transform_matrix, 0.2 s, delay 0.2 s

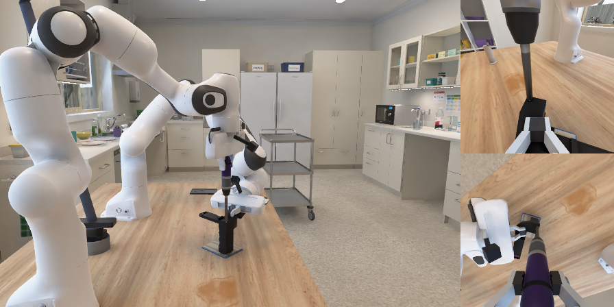R 461 -74 312, 1 -1 -100, -50 -87 1, 30. L 475 -24 135, -48 -84 -26, -87 50 0, 0. Camera 425 -1118 524, 5 99 -16, 100 -5 0
right matrix: 0.866 -0.500 0.005 0.461 -0.500 -0.866 -0.011 -0.074 0.010 0.007 -1.000 0.312; gripper: 0.030
left matrix: -0.127 -0.866 -0.483 0.475 -0.224 0.500 -0.837 -0.024 0.966 0.002 -0.258 0.135; gripper: 0.000

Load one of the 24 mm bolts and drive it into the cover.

right matrix: 0.866 -0.501 0.008 0.460 -0.501 -0.866 -0.008 -0.075 0.011 0.002 -1.000 0.307; gripper: 0.021
left matrix: -0.127 -0.866 -0.483 0.475 -0.226 0.499 -0.836 -0.024 0.966 0.003 -0.259 0.133; gripper: 0.004
